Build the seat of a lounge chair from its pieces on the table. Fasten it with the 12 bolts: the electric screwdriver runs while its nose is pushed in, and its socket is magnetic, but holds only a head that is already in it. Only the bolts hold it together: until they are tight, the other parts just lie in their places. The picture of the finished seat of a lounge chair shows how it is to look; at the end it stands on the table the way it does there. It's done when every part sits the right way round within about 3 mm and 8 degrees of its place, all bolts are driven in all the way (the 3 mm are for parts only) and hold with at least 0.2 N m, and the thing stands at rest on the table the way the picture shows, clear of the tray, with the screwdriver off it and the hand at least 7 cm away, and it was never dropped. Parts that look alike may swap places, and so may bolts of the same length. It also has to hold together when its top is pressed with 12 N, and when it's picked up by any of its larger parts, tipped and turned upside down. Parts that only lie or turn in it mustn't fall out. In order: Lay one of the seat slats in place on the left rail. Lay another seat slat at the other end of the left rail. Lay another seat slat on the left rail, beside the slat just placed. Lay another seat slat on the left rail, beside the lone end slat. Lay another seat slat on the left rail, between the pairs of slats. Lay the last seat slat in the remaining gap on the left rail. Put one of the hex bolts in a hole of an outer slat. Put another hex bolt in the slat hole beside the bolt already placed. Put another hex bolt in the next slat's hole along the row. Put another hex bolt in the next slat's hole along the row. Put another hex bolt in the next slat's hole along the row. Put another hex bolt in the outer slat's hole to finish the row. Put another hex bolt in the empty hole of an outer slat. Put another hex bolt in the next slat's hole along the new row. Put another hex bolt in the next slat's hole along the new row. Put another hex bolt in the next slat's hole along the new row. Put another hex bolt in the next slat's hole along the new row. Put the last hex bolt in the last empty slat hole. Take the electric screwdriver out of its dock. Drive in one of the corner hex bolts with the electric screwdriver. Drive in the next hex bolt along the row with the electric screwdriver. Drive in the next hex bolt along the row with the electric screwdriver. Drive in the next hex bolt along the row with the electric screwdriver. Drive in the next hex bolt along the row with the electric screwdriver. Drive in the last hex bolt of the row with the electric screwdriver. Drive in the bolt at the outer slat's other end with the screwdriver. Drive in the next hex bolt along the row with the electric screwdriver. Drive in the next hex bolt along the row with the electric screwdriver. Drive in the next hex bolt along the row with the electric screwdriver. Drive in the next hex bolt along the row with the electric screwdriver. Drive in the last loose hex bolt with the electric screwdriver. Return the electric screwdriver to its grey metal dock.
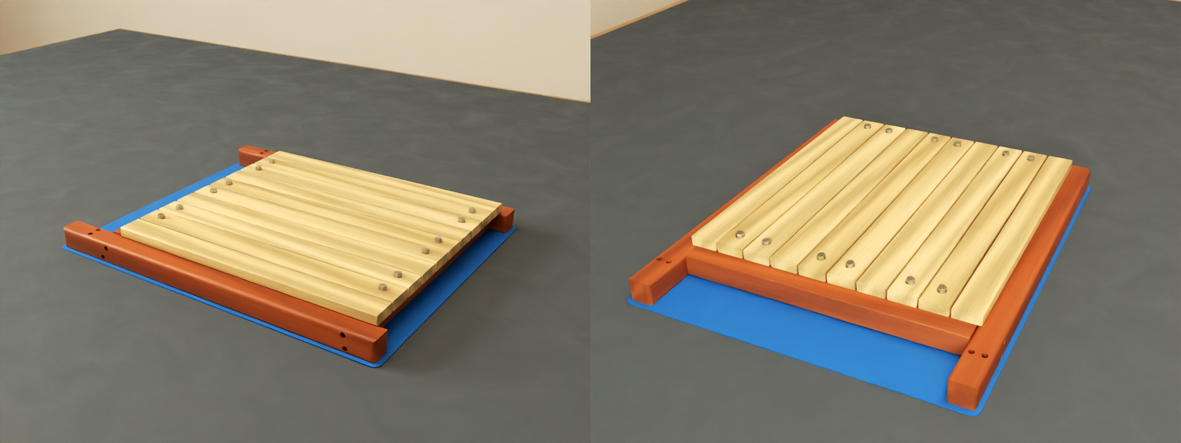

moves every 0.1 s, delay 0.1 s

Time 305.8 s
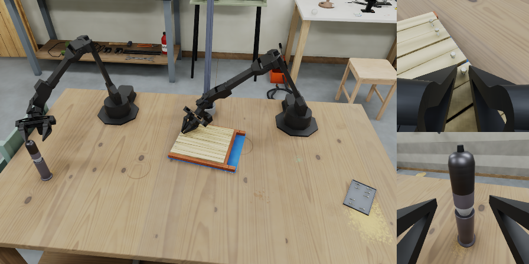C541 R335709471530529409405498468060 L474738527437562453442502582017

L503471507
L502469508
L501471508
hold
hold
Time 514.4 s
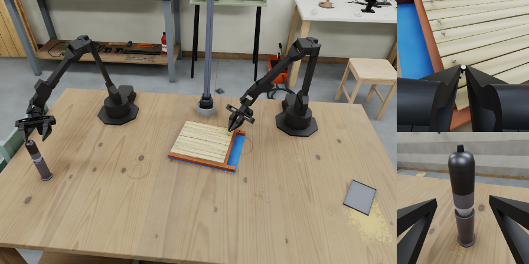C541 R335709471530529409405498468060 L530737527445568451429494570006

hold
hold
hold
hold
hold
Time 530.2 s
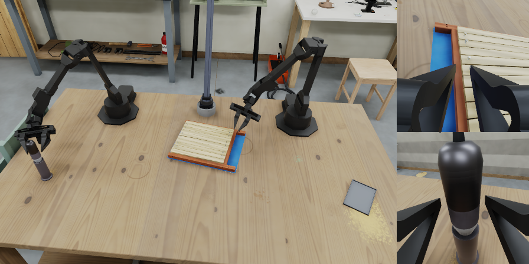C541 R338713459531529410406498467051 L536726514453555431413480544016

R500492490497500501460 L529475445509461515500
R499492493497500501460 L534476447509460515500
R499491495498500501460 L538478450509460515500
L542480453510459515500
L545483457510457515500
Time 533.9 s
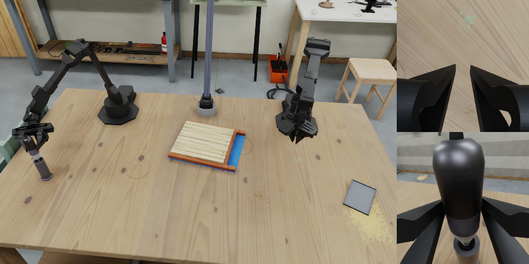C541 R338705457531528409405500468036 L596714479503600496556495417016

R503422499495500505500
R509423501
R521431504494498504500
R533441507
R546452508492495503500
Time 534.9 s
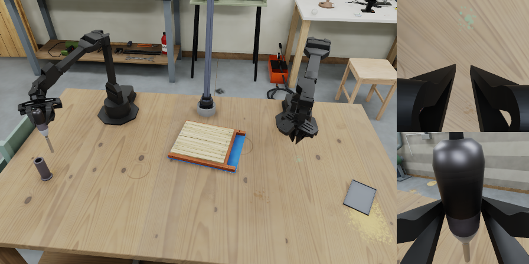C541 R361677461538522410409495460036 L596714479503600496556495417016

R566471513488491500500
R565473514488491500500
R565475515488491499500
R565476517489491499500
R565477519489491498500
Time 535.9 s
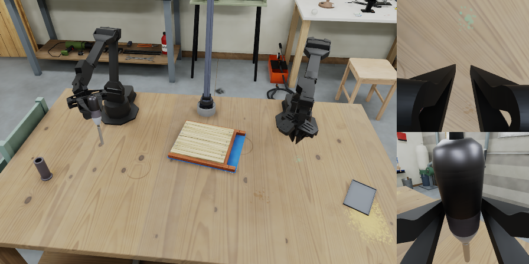C541 R411670473560505420421486440036 L596714479503600496556495417016

R558492530494491496500
R556495532495491496500
R554499533497491496500
R553503533499490497500
R552509533501489497500
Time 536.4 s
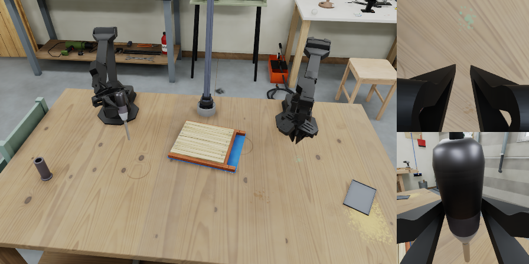C541 R433673484570500428429486431036 L596714479503600496556495417016

R552513533503489498500
R551517532504489499500
R551520531505488500500
R551521528505488500500
R551519525504488500500
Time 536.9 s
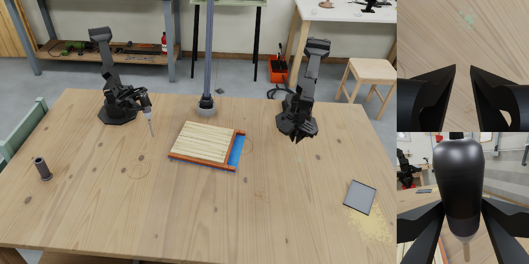C541 R453682497580506440441490420036 L596714479503600496556495417016

R550517519504489499500
R546514514504490499500
R537507507502493498500
R529499501500495497500
R519493499
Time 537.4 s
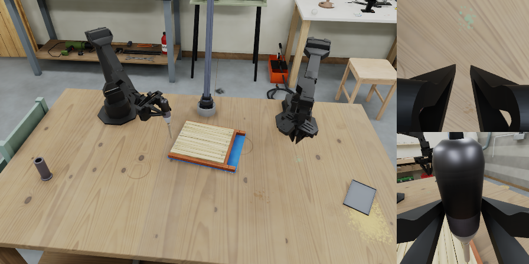C541 R470693504587513452452495412036 L596714479503600496556495417016

hold
hold
hold
hold
hold
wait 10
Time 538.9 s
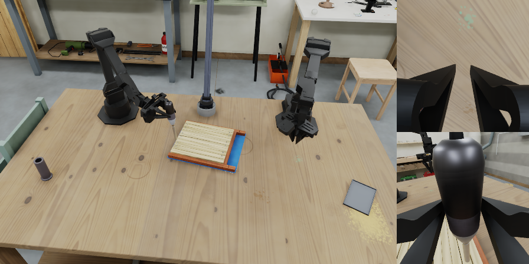C541 R472695504587514453453497412036 L596714479503600496556495417016

R503489498497499497500
R500496498498500497500
R498504499
R495510500498500498500
R495512500
R496509499
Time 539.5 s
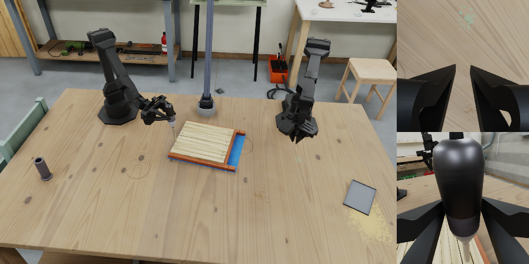C541 R472700504588514454454496411036 L596714479503600496556495417016

R499505498
R500500499
R502497499
R503495500499499498500
R505493500
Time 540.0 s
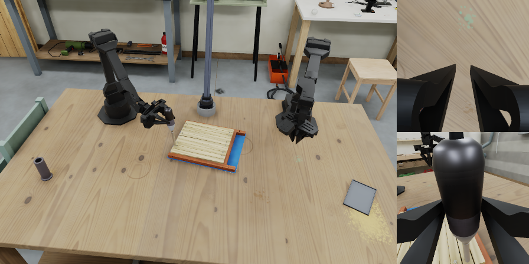C541 R471704504587514453453496412036 L596714479503600496556495417016

R506490499498499498500
R506489498
R507489497
hold
hold
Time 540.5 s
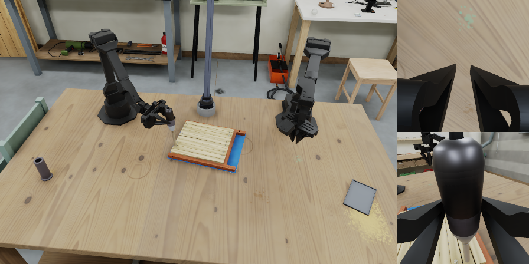C541 R472704504588514454454496411036 L596714479503600496556495417016

hold
R506489497
hold
hold
R506489498
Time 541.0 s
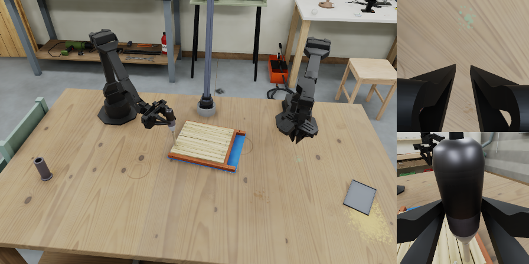C541 R472704504587514454454496411036 L596714479503600496556495417016

R506489498
R508489497499499499500
R510489496500499501500
R511490495501499503500
R512489495501500504500
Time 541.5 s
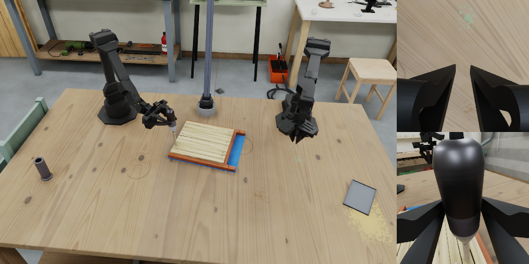C541 R473705503587518454454497411036 L596714479503600496556495417016

R512488495501500504500
R513487495501499504500
R511487496500499502500
hold
hold
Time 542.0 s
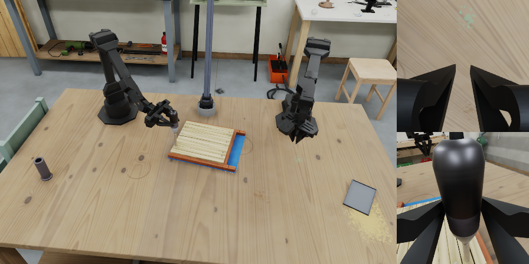C541 R476705501585526454454497412036 L596714479503600496556495417016

R506487500498499498500
hold
hold
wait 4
R505488500
R501491499498500498500
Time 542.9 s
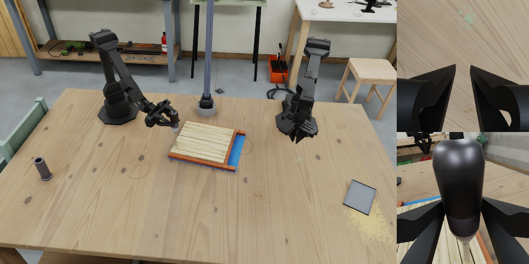C541 R476705501585527454454496411036 L596714479503600496556495417016

R498496499499500498500
R496500499500500499500
R495504499501501501500
R496507499
R496509500502501502500
hold
R497508501501500502500
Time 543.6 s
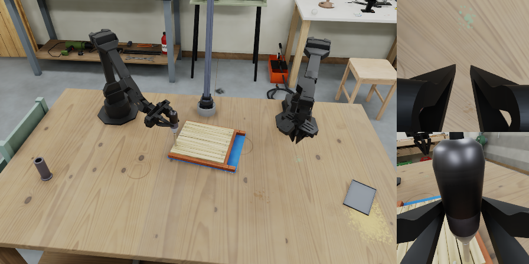C541 R475705501585526454453497412036 L596713479503600496556495417016

hold
hold
R497508500
hold
hold
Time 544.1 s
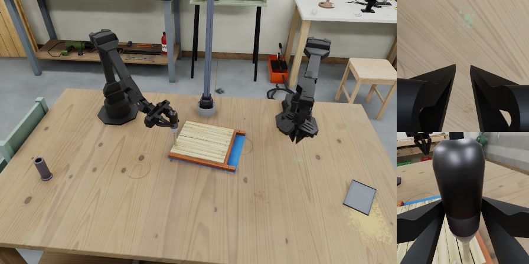C541 R475705501585526454453497412036 L596713479503600496556495417016

hold
R497508500
hold
hold
hold
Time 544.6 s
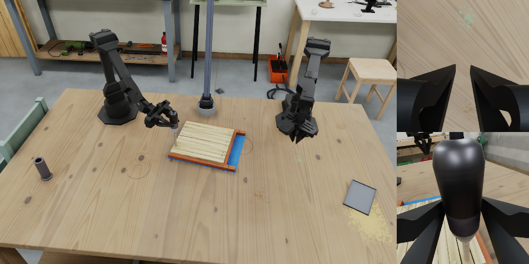C541 R475706501585526455454497411036 L596713479503600496556495417016

hold
hold
R497508501
hold
hold
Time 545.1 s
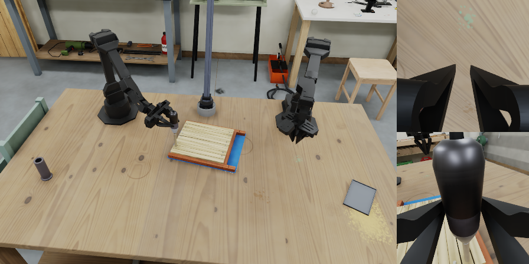C541 R475706501585526454454497411036 L596713479503600496556495417016

R497508501
R497509501
hold
hold
hold
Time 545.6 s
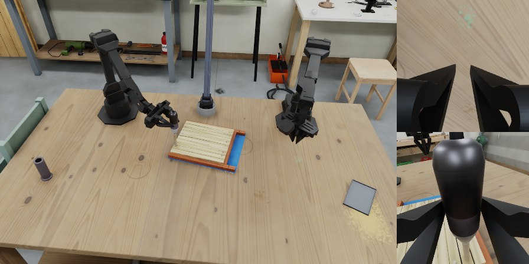C541 R475706501585526454454497412036 L596713479503600496556495417016

hold
R497509501
R497509500501501501500
hold
R497509501
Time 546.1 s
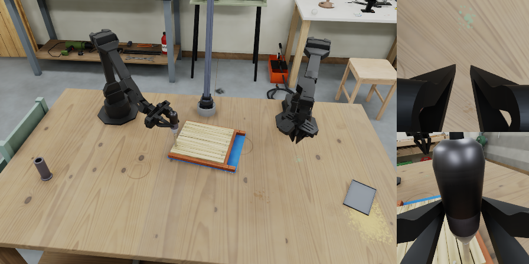C541 R475706501585526454453497412036 L596713479503600496556495417016

R498508501500500502500
hold
hold
R498508501
hold
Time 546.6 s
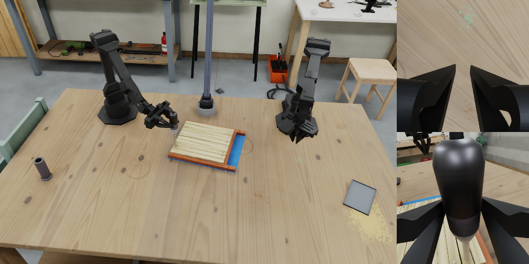C541 R475707501585525454453497412036 L596713479503600496556495417016

hold
hold
hold
hold
hold
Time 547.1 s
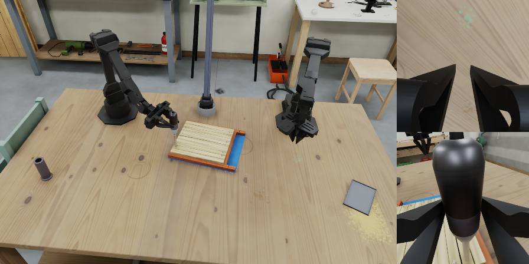C541 R475707501585525454453497412036 L596713479503600496556495417016

hold
R498508501
hold
hold
hold
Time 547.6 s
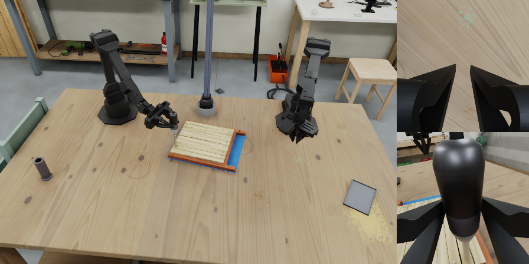C541 R475707501585525454453497412036 L596713479503600496556495417016

hold
hold
hold
R497508501
hold
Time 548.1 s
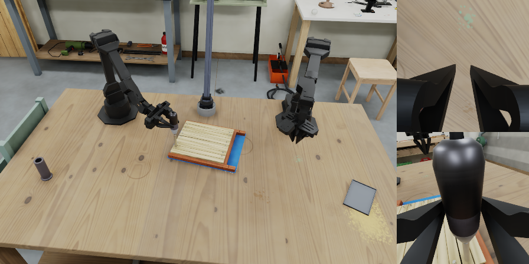C541 R475707501585525454453497412036 L596713479503600496556495417016

R497508500
hold
hold
R497508500
hold
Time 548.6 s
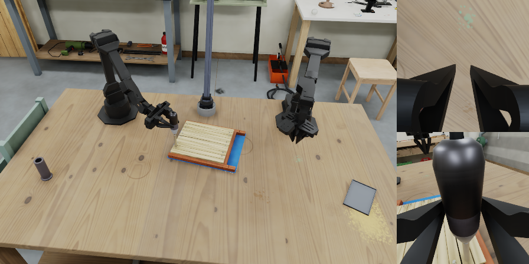C541 R475707501585525454453497412036 L596713479503600496556495417016

hold
hold
hold
hold
hold
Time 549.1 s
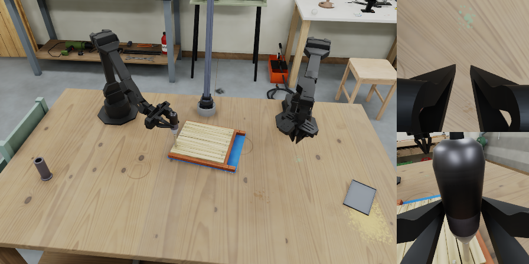C541 R475707501585525454454496411036 L596713479503600496556495417016

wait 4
R497507499
R500494499499500499500
R505476499497499496500
R506466500496499495500
R506461499
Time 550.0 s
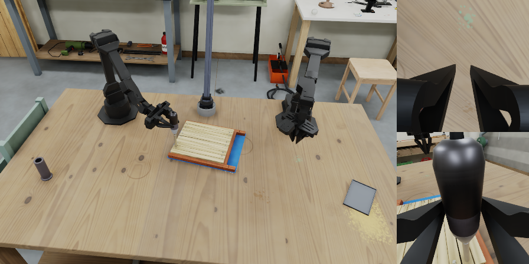C541 R475706501585525454454496411036 L596713478503600496556495417016

R504460502496499495500
R502464506
R499473513495497494500
R497478522493495490500
R495483526493494489500
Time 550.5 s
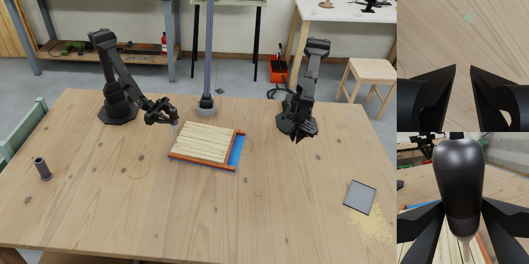C541 R475701502586524455454496411036 L596713478503600496556495417016

R494484525493495488500
R496484518494497490500
R498484511
hold
hold
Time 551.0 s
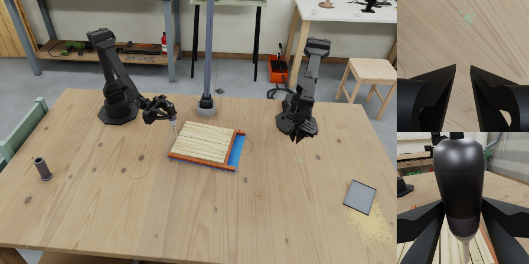C541 R473701510590514458458496409036 L596713478503600496556495417016

hold
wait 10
R502487502
R502492502498499497500
R503497502
R503501501
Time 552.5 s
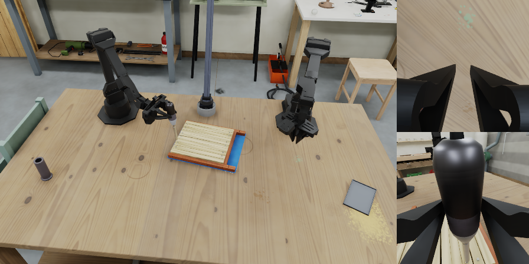C541 R473701510590513458458496409036 L596713478503600495556495418016

R503502501
R502500501
R503498501
R503497501499500498500
R504494500
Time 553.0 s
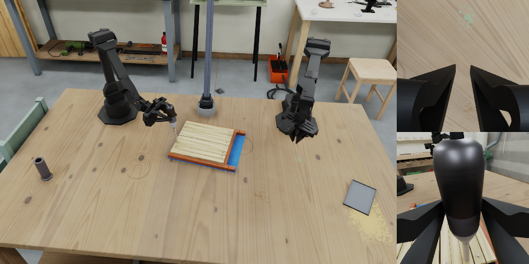C541 R473704510590514458458496409036 L596713478503600495556495418016

R506492499498500498500
hold
R507492499
hold
R506492498
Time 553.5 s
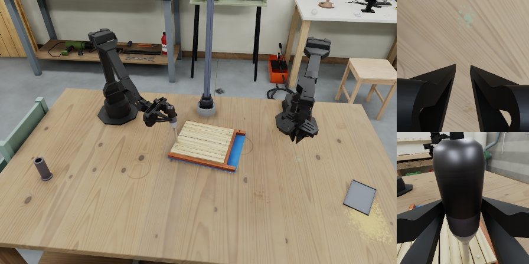C541 R473704510590513457458496410036 L596713478503600495556495418016

R506492499
hold
R506492499
hold
hold
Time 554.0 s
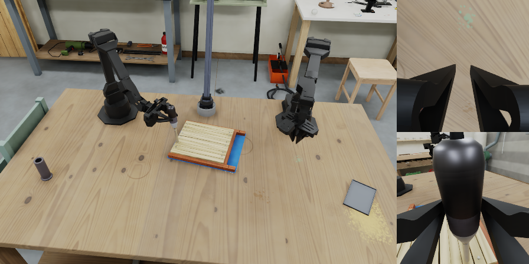C541 R474704510590514458458496409036 L596713478503600495556495418016

R505491498
R507491497499499499500
R509492496501499501500
R512492495502499503500
R513491494502499504500
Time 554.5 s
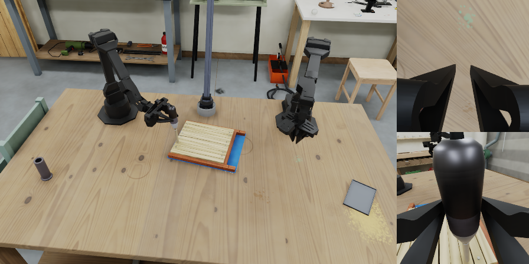C541 R475705509589517458458497409036 L596713478503600495556495418016

R513491496501499505500
R514490497501499505500
hold
R510489500500499501500
hold
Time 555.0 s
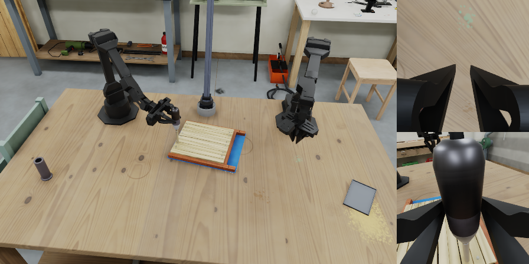C541 R477705506587525458457496410036 L596713478503600495556495418016

hold
hold
hold
hold
hold
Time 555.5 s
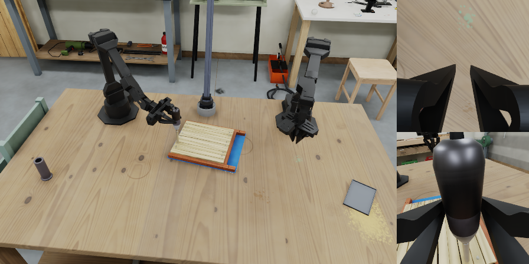C541 R477705506587526458457496410036 L596713478503600495556495418016

hold
R504492502
R500497501499499498500
R498501501499499499500
R496506501501500500500
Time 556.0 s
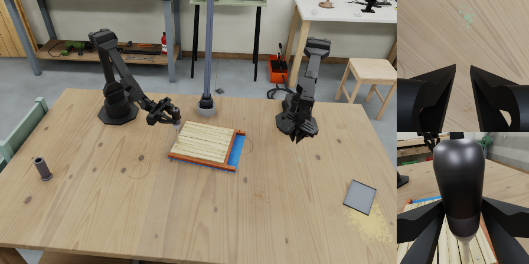C541 R477705506587525458457496410036 L596713478503600495556495418016

R496510501502500502500
R495512501
R495512501502500503500
R496512501
hold
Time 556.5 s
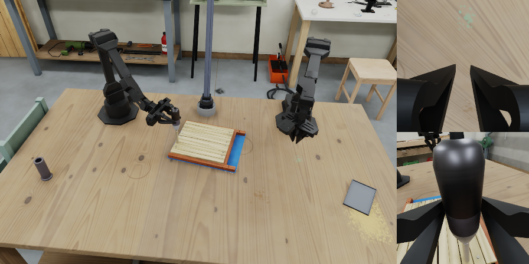C541 R477706507587525459458496409036 L596713478503600495556495418016

R497511500501501503500
hold
R497511501
hold
R496511502501500503500
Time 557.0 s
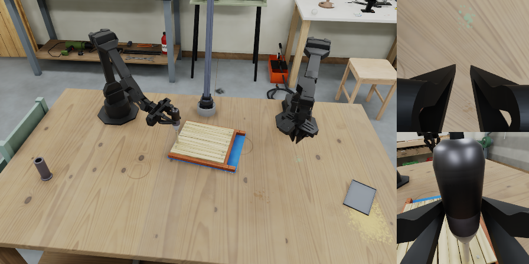C541 R477706506587525458457497410036 L596713478503600495556495418016

hold
hold
hold
R497511501
hold
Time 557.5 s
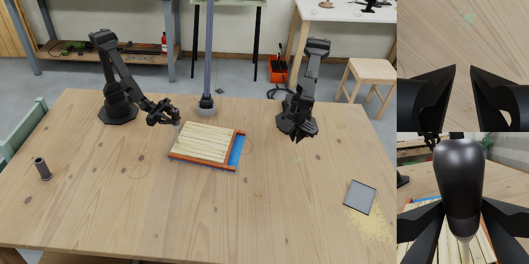C541 R477706507587525458458497409036 L596713478503600495556495418016

hold
R496511501
hold
R496511501
hold
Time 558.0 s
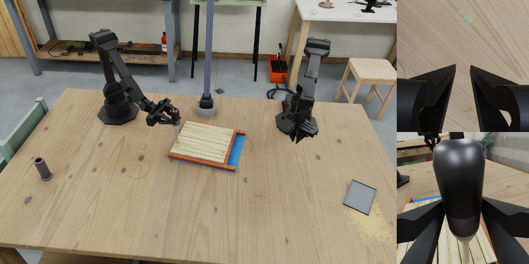C541 R477706507587525458458497409036 L596713478503600495556495418016

hold
R496511501
hold
hold
R496512501
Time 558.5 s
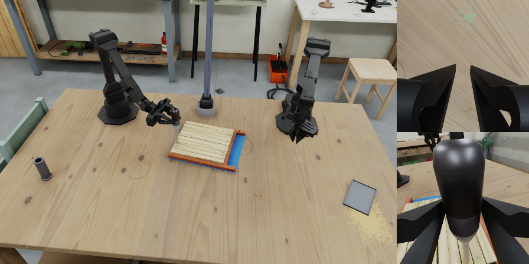C541 R477706507587525458458496409036 L596713478503600495556495418016

hold
hold
hold
hold
R496512501
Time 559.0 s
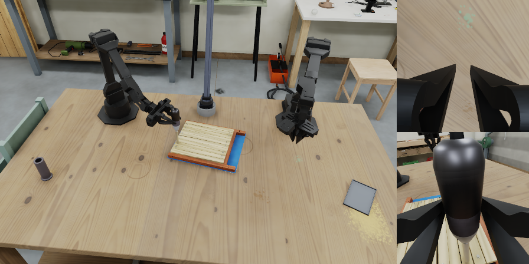C541 R477707507587525458458496409036 L596713478503600495556495418016

R496512500501500502500
hold
hold
R497512500
hold
